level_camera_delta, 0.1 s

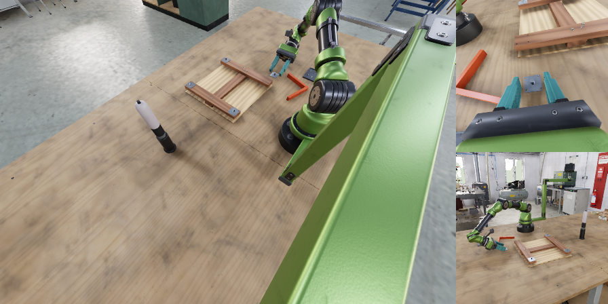R 252 508 751, -52 53 -67, -79 0 61, 48. Camera 527, 0 88 47, 100 0 0

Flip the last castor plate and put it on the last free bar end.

R500489500503500497500
